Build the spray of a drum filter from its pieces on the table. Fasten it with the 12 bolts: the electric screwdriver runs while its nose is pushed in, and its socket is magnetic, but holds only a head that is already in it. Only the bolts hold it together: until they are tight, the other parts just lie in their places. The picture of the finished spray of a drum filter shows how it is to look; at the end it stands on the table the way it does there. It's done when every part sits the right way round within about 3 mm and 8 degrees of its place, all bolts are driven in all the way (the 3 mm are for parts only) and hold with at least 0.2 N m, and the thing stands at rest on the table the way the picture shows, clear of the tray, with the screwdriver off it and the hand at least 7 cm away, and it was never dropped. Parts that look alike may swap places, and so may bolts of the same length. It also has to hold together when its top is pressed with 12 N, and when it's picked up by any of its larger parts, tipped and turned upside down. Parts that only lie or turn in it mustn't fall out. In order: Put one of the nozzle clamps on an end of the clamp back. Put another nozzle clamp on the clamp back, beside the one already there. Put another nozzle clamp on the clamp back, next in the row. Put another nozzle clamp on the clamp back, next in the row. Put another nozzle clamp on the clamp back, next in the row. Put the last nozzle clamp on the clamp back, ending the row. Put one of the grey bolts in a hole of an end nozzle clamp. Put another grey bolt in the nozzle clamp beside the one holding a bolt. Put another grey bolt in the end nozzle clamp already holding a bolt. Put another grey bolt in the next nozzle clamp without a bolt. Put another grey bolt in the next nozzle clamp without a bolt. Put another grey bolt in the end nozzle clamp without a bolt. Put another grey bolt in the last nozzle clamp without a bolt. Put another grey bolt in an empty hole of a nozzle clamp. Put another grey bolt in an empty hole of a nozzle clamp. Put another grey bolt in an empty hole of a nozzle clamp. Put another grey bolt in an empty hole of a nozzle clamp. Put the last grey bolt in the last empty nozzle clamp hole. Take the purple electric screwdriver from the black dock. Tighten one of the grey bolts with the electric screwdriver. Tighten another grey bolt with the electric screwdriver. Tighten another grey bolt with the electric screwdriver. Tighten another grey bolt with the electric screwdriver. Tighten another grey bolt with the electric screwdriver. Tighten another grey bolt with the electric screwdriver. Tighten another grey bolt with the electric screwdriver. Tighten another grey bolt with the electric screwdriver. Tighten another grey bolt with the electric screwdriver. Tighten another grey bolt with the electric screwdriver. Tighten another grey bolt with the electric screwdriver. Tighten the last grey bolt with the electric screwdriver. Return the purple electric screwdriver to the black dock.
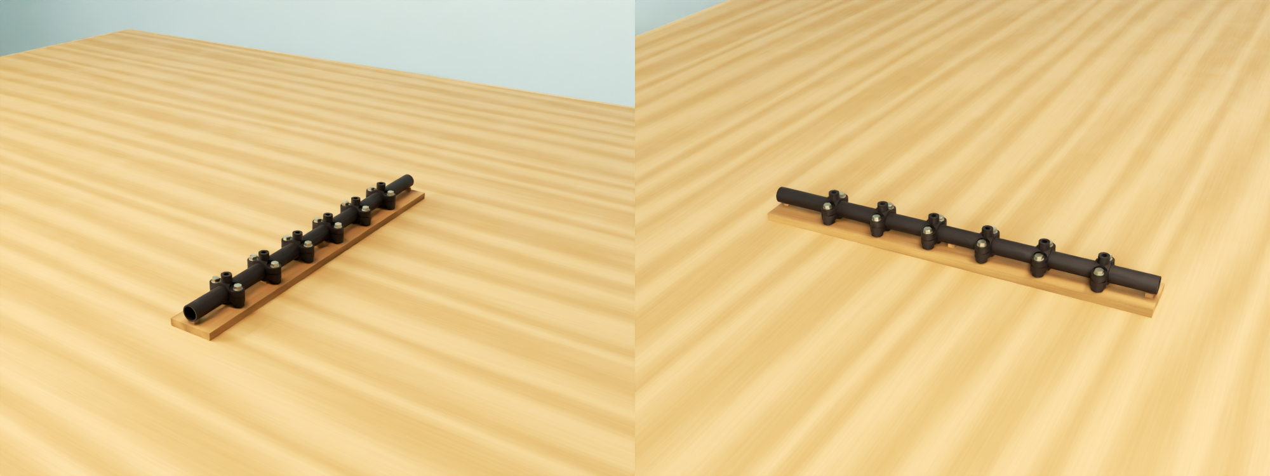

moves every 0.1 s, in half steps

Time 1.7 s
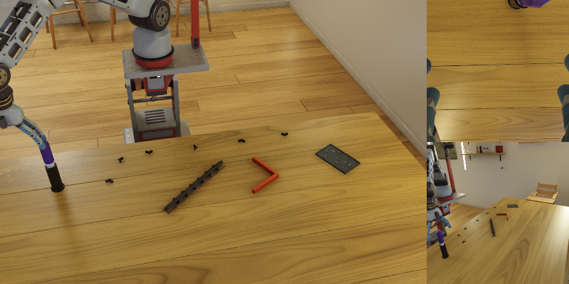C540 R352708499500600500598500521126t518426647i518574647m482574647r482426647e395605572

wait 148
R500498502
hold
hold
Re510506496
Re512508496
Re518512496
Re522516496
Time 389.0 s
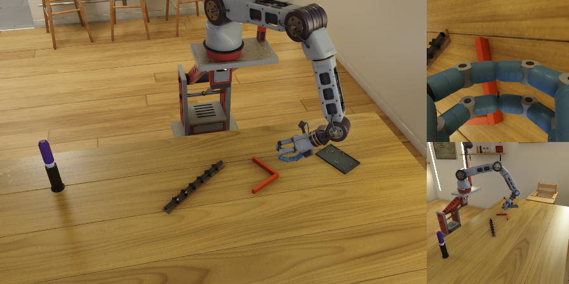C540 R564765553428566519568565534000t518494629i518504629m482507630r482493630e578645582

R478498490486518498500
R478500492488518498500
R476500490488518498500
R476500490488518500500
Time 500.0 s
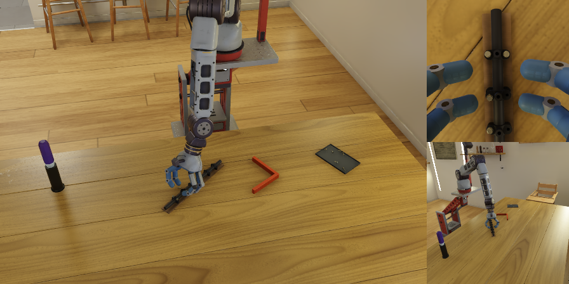C540 R473768509472589465422500563040t518470634i518527630m482527630r482473630e497625567

Rt500502502i500489496m500489496r500511496
Rt500505497i500491496m500490496r500510496
Rt500505494i500495498m500495498r500506498
Rt500500496i500509503m500509503r500491503
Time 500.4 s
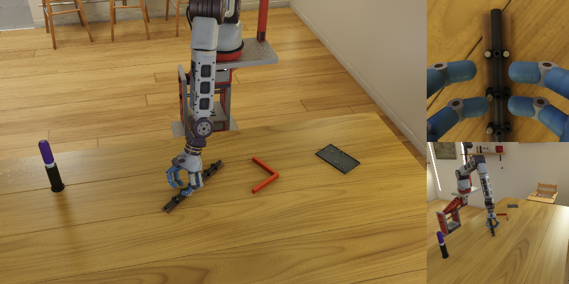C540 R473768509472589465422500563026t518474631i518517627m482517627r482483627e497625567

Ri500510504r500490504
Rt500498500
hold
hold
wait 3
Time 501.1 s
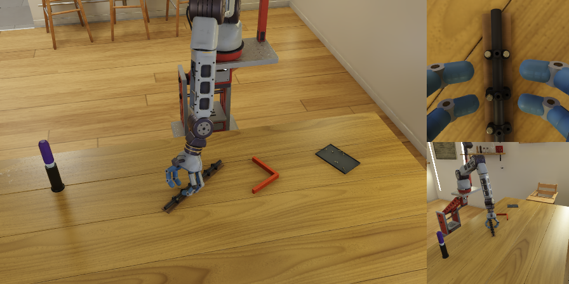C540 R473768509472589465422500563038t518472630i518527630m482527630r482473630e497625567

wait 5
R500502500
R500508500
R500512500
R500514500
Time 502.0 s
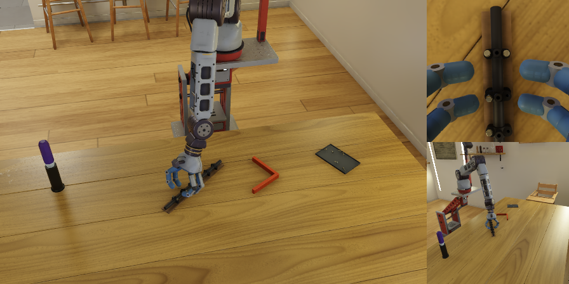C540 R473770509472589465422500563038t518472630i518527630m482527630r482473630e497626567

R500510498500500498500
R500510498
R500508498
hold
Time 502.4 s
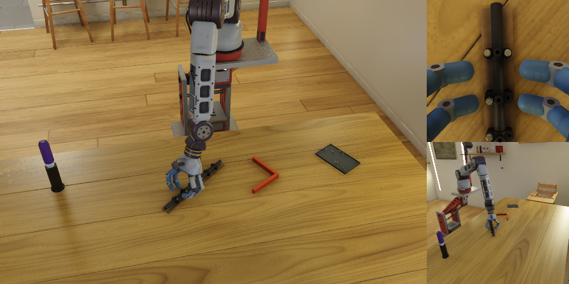C540 R473772509473590465422501563038t518472630i518527630m482527630r482473630e497628566

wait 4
Rt500503500
Rt500507500i500496500m500496500r500504500
Ri500495500r500505500
Rm500495500
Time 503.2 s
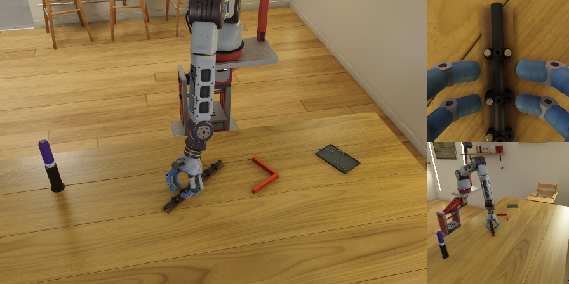C540 R473772509473590465422501563029t518478630i518523630m482524630r482477630e497628566

Ri500495500m500496500r500505500
Rt500501500m500496500
Rt500501500
Rt500499499i500497499m500498499r500503499
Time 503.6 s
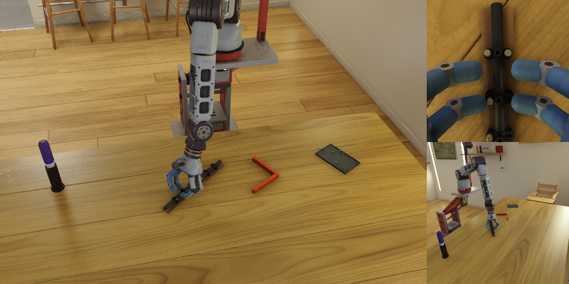C540 R473772509473590465422501563023t518480630i518520630m482520630r482481630e497628566

Rt500503498i500492497m500492497r500508497
Rt500507497i500488494m500487494r500512494
Rt500506498i500491496m500488495
Rt500498502i500506503m500499500r500500501
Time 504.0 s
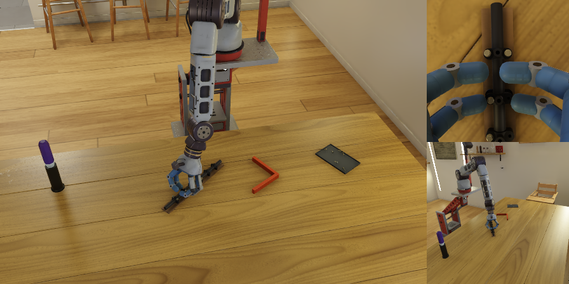C540 R473772509473590465422501563008t518485628i518509626m482520630r482481630e497628566

Rt500496503m500498501
hold
hold
hold
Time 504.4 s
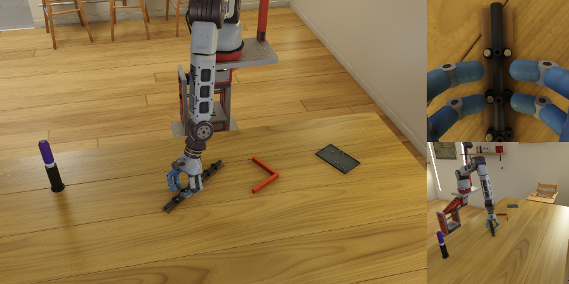C540 R473772509473590465422501563021t518481630i518519630m482520631r482481631e497628566

Rm500498499
Rr500500499
hold
Rm500497499r500501499
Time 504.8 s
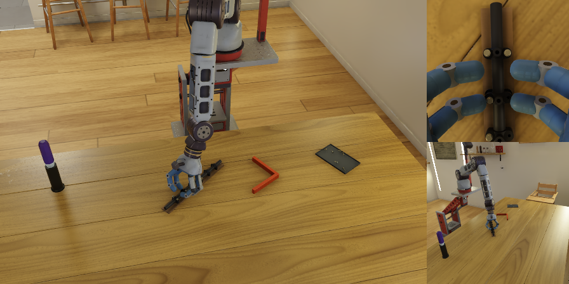C540 R473772509473590465422501563021t518481631i518519630m482520631r482480630e497628566

Rr500501500
R500500500
hold
Rm500497498
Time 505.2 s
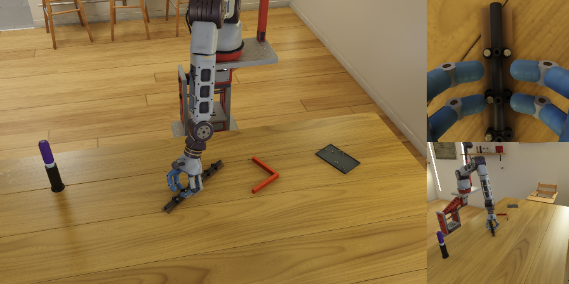C540 R473772509473590465422501563021t518481631i518519630m482519631r482480631e497628566

hold
Rr500502500
hold
hold
